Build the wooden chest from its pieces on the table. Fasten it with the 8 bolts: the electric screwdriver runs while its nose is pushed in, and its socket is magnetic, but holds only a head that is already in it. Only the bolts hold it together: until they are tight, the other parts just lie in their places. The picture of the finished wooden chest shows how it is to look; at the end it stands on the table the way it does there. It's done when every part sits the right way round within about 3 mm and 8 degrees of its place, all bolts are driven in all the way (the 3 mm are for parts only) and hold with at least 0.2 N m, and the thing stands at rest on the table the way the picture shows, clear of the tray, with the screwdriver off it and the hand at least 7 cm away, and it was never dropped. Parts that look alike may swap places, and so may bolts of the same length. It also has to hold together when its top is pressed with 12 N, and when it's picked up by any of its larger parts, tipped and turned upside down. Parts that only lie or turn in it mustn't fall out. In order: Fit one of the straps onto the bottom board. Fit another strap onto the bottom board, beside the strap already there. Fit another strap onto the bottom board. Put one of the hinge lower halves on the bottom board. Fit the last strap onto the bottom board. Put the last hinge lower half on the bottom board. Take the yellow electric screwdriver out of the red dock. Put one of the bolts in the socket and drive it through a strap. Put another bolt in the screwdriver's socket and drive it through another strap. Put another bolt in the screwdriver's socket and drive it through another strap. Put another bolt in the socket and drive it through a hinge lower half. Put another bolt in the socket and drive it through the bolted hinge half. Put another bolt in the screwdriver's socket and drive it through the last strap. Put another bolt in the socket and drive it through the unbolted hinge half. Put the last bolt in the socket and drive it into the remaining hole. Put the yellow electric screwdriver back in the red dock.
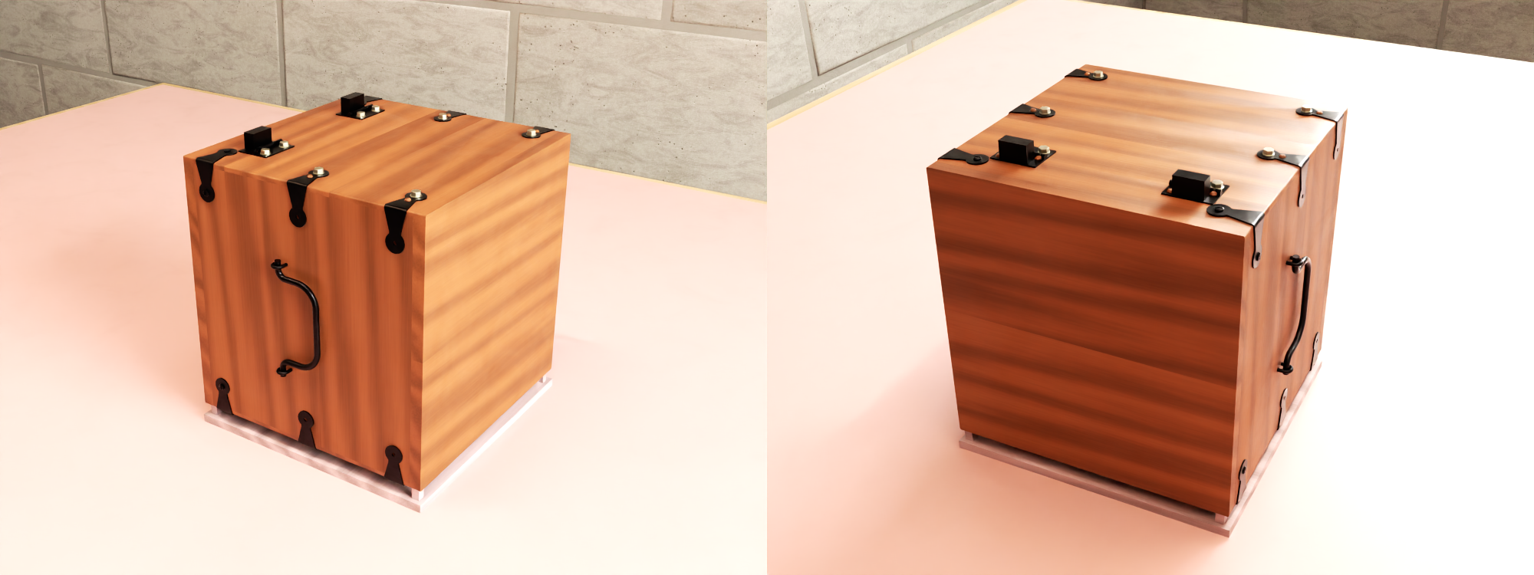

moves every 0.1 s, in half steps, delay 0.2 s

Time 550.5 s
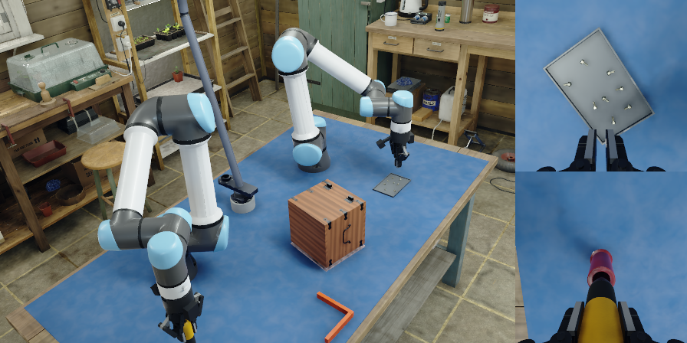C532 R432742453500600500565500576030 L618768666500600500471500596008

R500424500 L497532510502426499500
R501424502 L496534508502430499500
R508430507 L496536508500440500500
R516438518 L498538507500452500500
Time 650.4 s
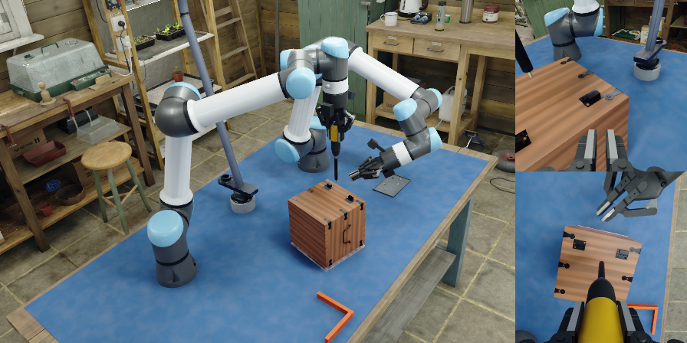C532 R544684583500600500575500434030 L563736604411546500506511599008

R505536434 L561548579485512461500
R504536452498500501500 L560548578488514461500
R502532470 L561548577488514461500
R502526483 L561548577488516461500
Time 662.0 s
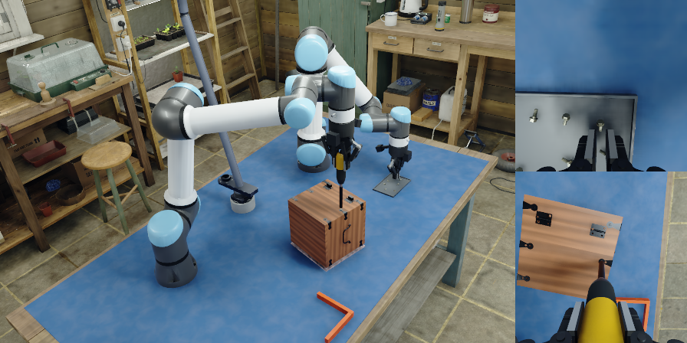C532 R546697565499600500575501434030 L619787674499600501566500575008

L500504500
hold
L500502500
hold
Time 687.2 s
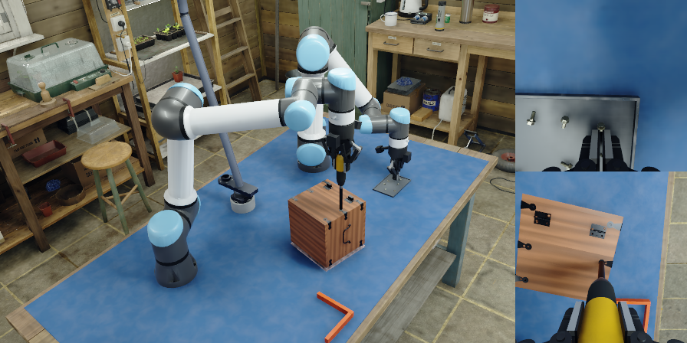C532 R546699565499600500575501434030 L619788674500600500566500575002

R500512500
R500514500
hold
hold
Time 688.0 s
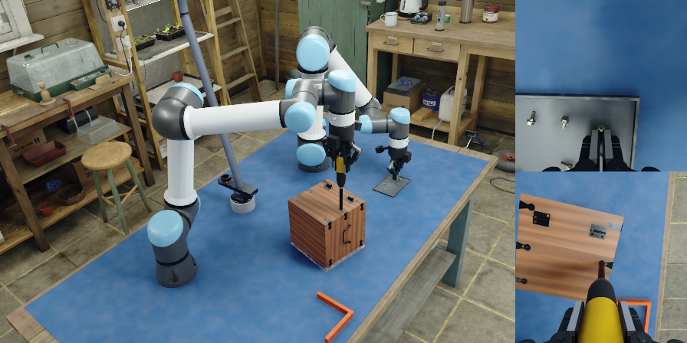C532 R546700565499600500575501434030 L619788674500600500566500575002

hold
hold
R500510500
R500512500
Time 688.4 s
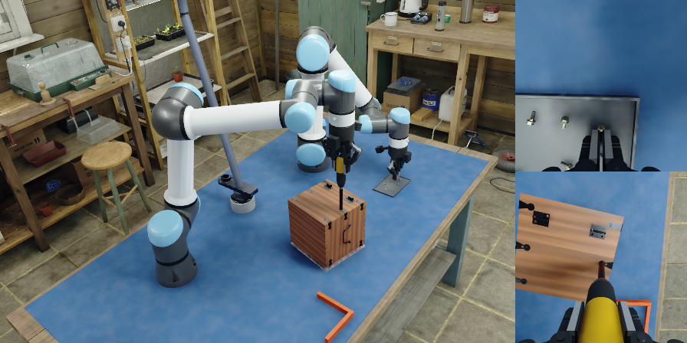C532 R546701565499600500575501434030 L619788674500600500566500575002

hold
hold
hold
hold
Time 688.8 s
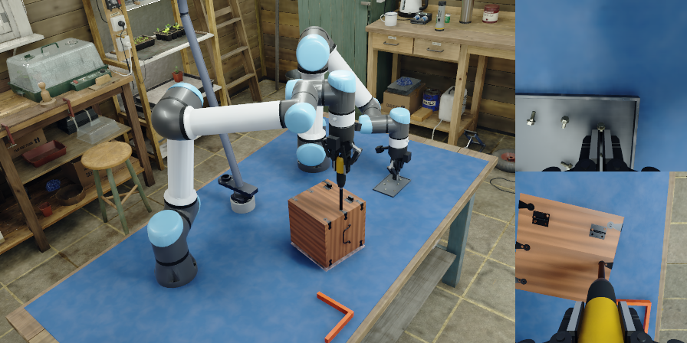C532 R546701565499600500575501434030 L619788674500600500566500575002

hold
R500512500
hold
hold
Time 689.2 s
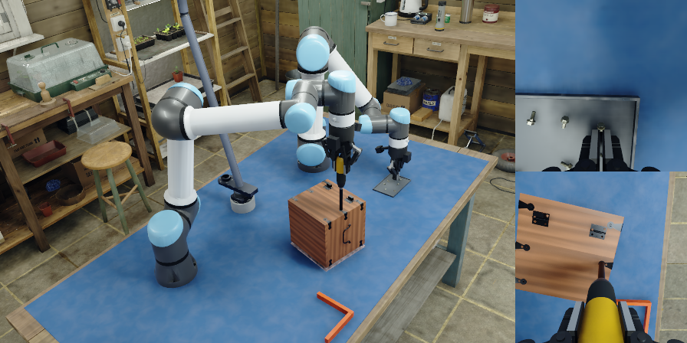C532 R546701565499600500575501434030 L619788674500600500566500575002

hold
hold
R500512500
hold
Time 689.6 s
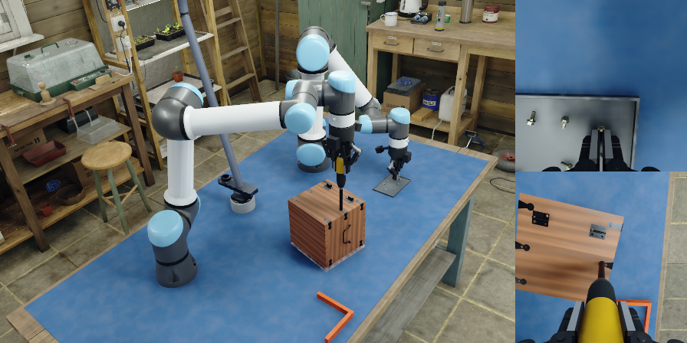C532 R546701565499600500575501434030 L619788674500600500566500575002

hold
hold
hold
R500512500
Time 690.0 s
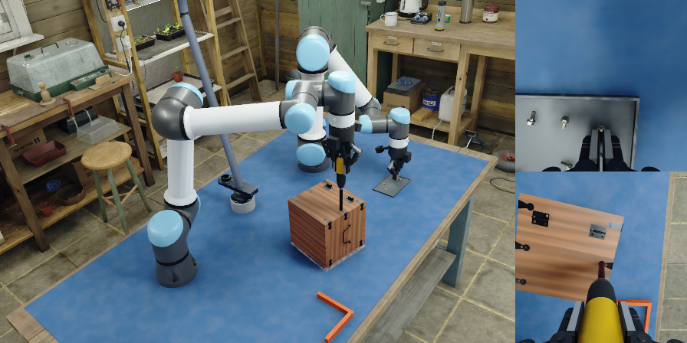C532 R546701565499600500575501434030 L619788674500600500566500575002

hold
hold
hold
hold
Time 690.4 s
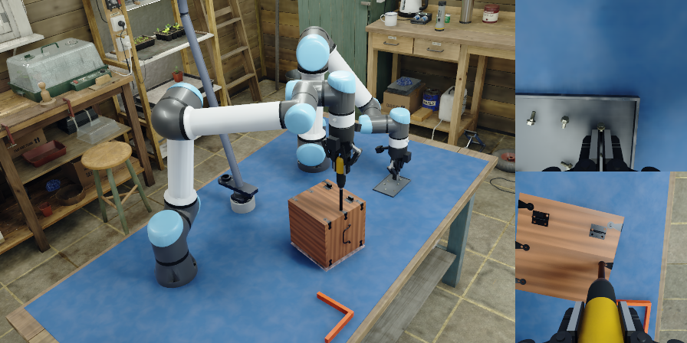C532 R546701565499600500575500434030 L619788674500600500566500575002

hold
hold
hold
hold
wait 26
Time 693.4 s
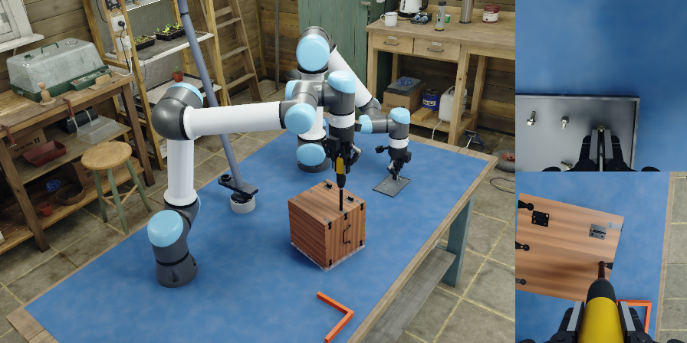C532 R546701565499600500575500434030 L619788674500600500566500575002

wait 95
R500508500 L500498500
R500502500 L499494498
R499496498 L495482494500498503500
R499492498 L486468485500496507500
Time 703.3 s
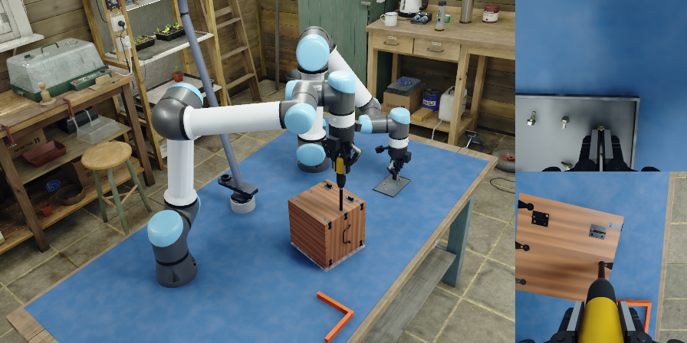C532 R546701565499600500575500434030 L619788674500600500566500575002

R500484500 L474458469501494514500
R500470503 L461454452501490522500
R499460516500496500500 L451452437502484529500
R497456532500490500500 L444450427503482533500
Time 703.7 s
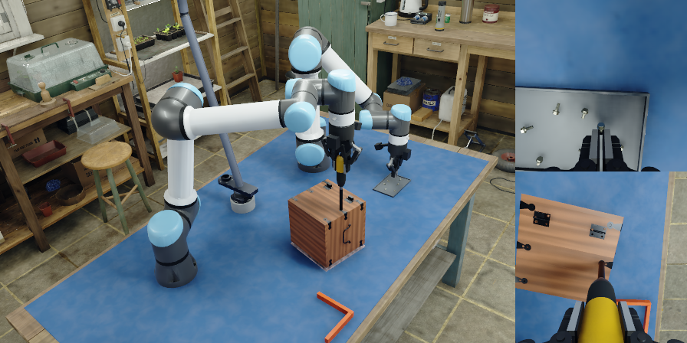C532 R546699565499600500575501434030 L616782670495600500563503577002

R497452552500482500500 L439450423504482538500
R496450571500476500500 L439450423504482538500
R496456581501474502500 L440448425505482536500
R496462576501478502500 L440450425506482538500
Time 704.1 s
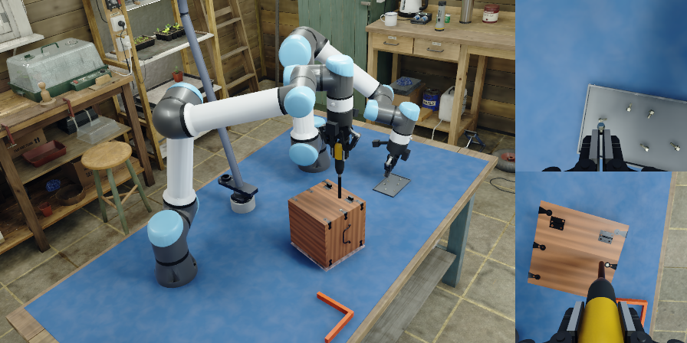C532 R545690572499600499580500439030 L604772655474596501552513585002

R495472559501482502500 L440450425506484538500
R498480540503488500500 L440450425508484537500
R500490520503494500500 L440448425511484537500
R499496508 L439448423512484539500
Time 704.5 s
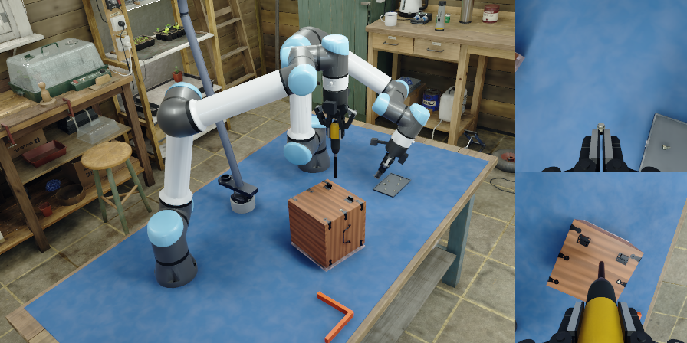C532 R544682587499600499589500454030 L591761639450587502537519591002

L439450423511484537500
L438448422512486539500
R502498499 L440448422514486537500
L443450423514488537500
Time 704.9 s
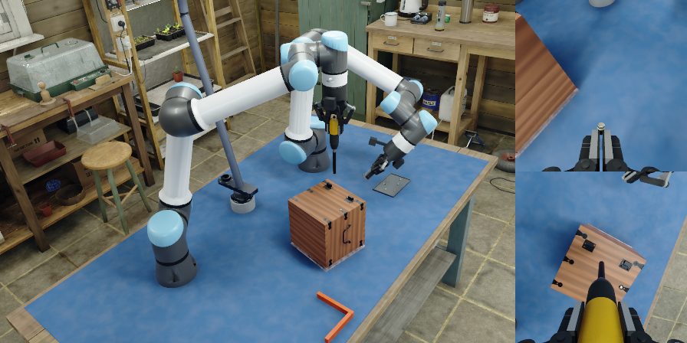C532 R544680590499600500590501456030 L578749623430572502521518596002

L444450424514488537500
L443450425516488538500
L441450427517490535500
L445456434514492532500
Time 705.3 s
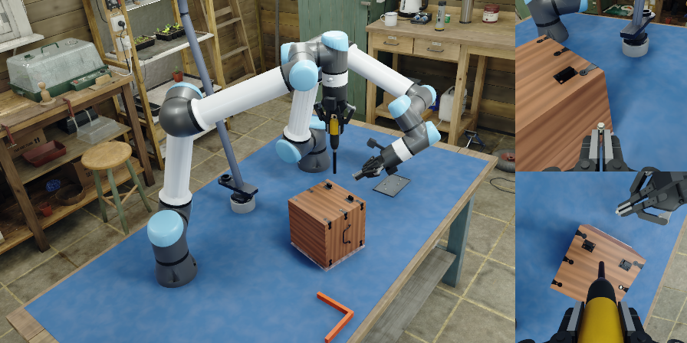C532 R544680590499600500590501456030 L565738607415552502509511599002

L450464448511494527500
L458474464507496520500
L467484480504496512500
L480492490
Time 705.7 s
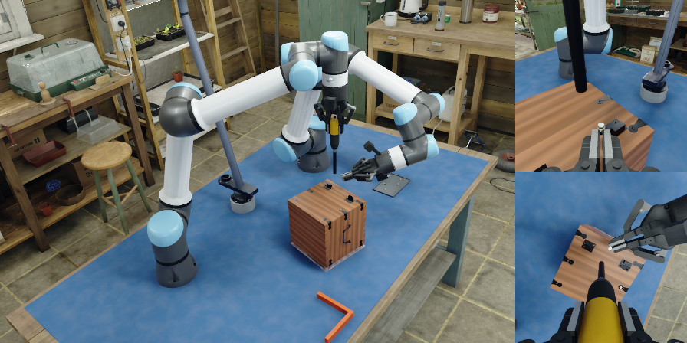C532 R544680590499600500590501456030 L553728593405532502503502600002

L489498496
L494498499
hold
hold
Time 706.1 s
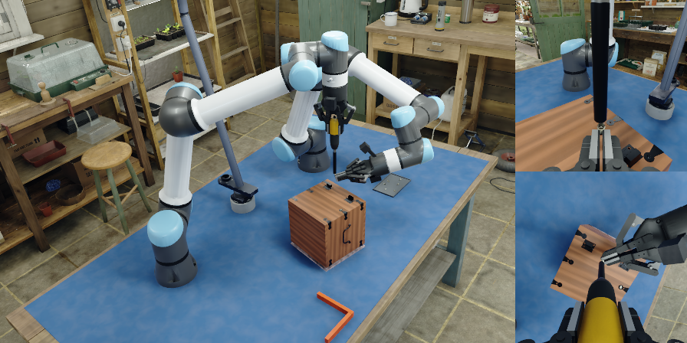C532 R544680590499600500590501456030 L548726590404528501501500600002

hold
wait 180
R500498500500498500500
R500500500500494500500
R500502500500488500500
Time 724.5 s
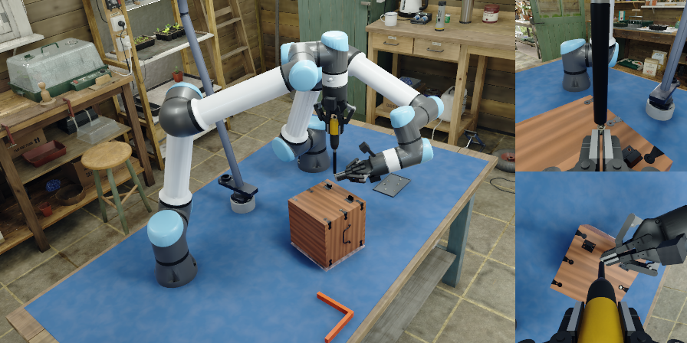C532 R544680590499600500590501456030 L547726590404527501501500600002

R501504502500486500500
R501502502500486500500
R500502500500486500500
R500502500500486500500
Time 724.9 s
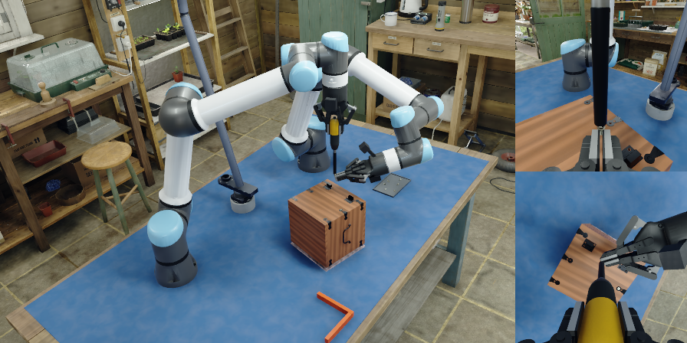C532 R544681590499600500593501463030 L547726590404527501501500600002

R500502500500488500500
R500502500500490500500
R500502500500490500500 L500500500
R500502500500490500500
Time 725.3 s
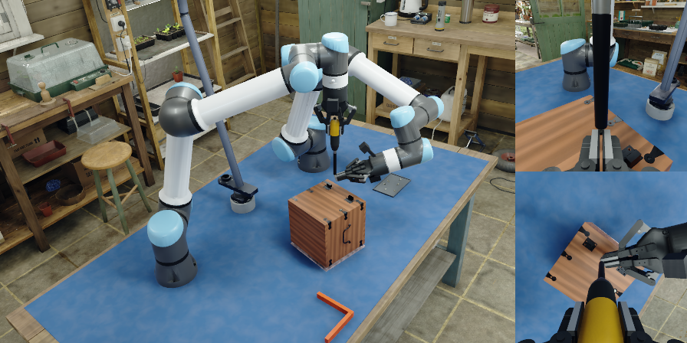C532 R544682590499600500596501473030 L547726590404528501501500600002

R500502500500488500500
R500502500500488500500
R500500500500488500500
R500498500500488500500
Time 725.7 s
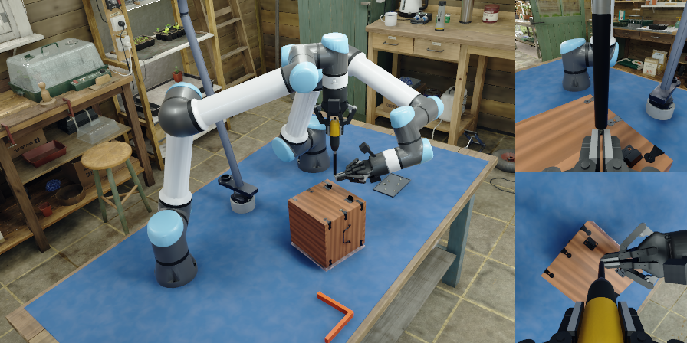C532 R544682590499600500598501481030 L547726590404528501501500600002

R500500500500488500500
R500502500500488500500
R500500500500492500500
R500500500
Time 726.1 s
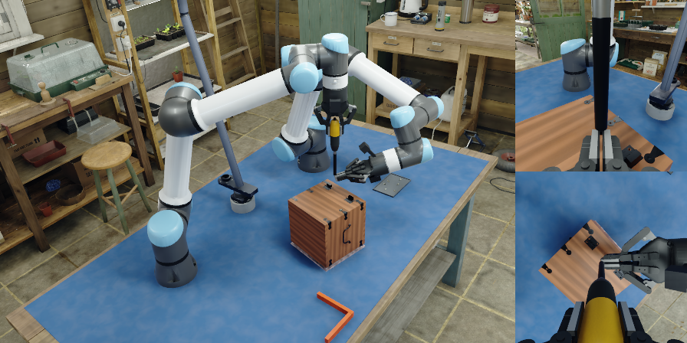C532 R544682590499600500599501490030 L547726590404528501501500600002

hold
hold
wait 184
L500500500500500500514
L500500500500500500503
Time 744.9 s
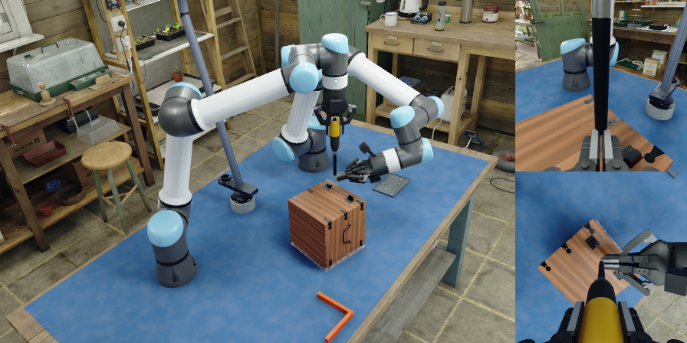C532 R544682590499600500600501493030 L547726590404528501501500600002

hold
hold
hold
hold
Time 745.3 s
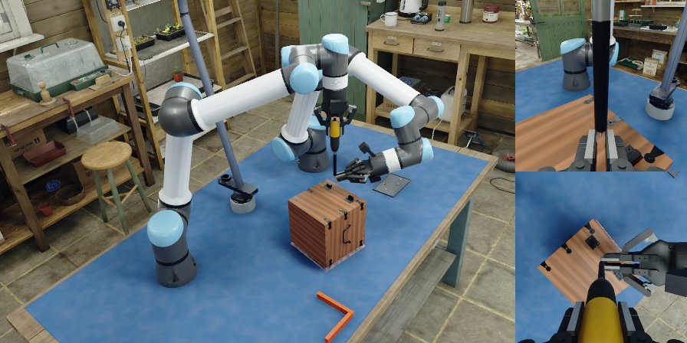C532 R544683590499600499600501493030 L547726590404528501501500600008

L503500500
L506502501
R500496500 L511504501
R500494500 L520508507498502497500
R499494498 L532514516494502492500
